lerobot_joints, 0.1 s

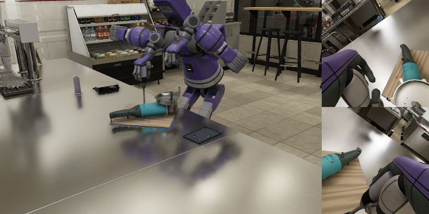R joints 137 22 -95 122 64 -99 114, 478 -4 163, 4 2 -100, 96 -27 4, 29, tips 15 23 124, 24 67 125, 6 68 125, -10 43 55. L joints 103 54 -34 118 69 -102 37, 510 229 260, 0 0 -100, -98 18 0, 7, tips 17 -31 106, 18 -63 108, 7 -44 74, -10 -40 66. Torso joints 310. Base. Camera 1630 1075 572, -72 -60 -34, -63 77 -2
{"right_j1.pos": 136.7, "right_j2.pos": 21.9, "right_j3.pos": -94.9, "right_j4.pos": 121.6, "right_j5.pos": 63.7, "right_j6.pos": -98.9, "right_j7.pos": 114.1, "right_grip.pos": 30, "right_thumb_x.pos": 15.2, "right_thumb_y.pos": 23.1, "right_thumb_z.pos": 124.3, "right_index_x.pos": 23.8, "right_index_y.pos": 66.9, "right_index_z.pos": 125.4, "right_middle_x.pos": 5.9, "right_middle_y.pos": 67.6, "right_middle_z.pos": 125.0, "right_ring_x.pos": -10.0, "right_ring_y.pos": 43.2, "right_ring_z.pos": 55.3, "left_j1.pos": 102.9, "left_j2.pos": 54.5, "left_j3.pos": -33.9, "left_j4.pos": 117.9, "left_j5.pos": 69.3, "left_j6.pos": -102.4, "left_j7.pos": 36.9, "left_grip.pos": 7, "left_thumb_x.pos": 17.2, "left_thumb_y.pos": -31.4, "left_thumb_z.pos": 106.5, "left_index_x.pos": 17.7, "left_index_y.pos": -63.0, "left_index_z.pos": 107.8, "left_middle_x.pos": 6.6, "left_middle_y.pos": -43.6, "left_middle_z.pos": 73.8, "left_ring_x.pos": -10.0, "left_ring_y.pos": -40.4, "left_ring_z.pos": 66.0, "t1.pos": 310.1, "forward.pos": 0.0, "left.pos": 0.0, "turn_left.pos": 0.0}

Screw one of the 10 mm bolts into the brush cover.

{"right_j1.pos": 136.8, "right_j2.pos": 22.3, "right_j3.pos": -94.6, "right_j4.pos": 122.5, "right_j5.pos": 63.9, "right_j6.pos": -99.3, "right_j7.pos": 114.5, "right_grip.pos": 15, "right_thumb_x.pos": 18.5, "right_thumb_y.pos": 53.1, "right_thumb_z.pos": 114.3, "right_index_x.pos": 21.3, "right_index_y.pos": 50.6, "right_index_z.pos": 120.2, "right_middle_x.pos": 6.3, "right_middle_y.pos": 54.7, "right_middle_z.pos": 120.0, "right_ring_x.pos": -10.0, "right_ring_y.pos": 43.2, "right_ring_z.pos": 55.3, "left_j1.pos": 102.9, "left_j2.pos": 54.5, "left_j3.pos": -33.9, "left_j4.pos": 117.9, "left_j5.pos": 69.3, "left_j6.pos": -102.4, "left_j7.pos": 37.0, "left_grip.pos": 8, "left_thumb_x.pos": 17.2, "left_thumb_y.pos": -31.3, "left_thumb_z.pos": 106.5, "left_index_x.pos": 17.6, "left_index_y.pos": -62.7, "left_index_z.pos": 107.8, "left_middle_x.pos": 6.6, "left_middle_y.pos": -43.7, "left_middle_z.pos": 73.4, "left_ring_x.pos": -10.0, "left_ring_y.pos": -40.6, "left_ring_z.pos": 65.9, "t1.pos": 310.2, "forward.pos": 0.0, "left.pos": 0.0, "turn_left.pos": 0.0}
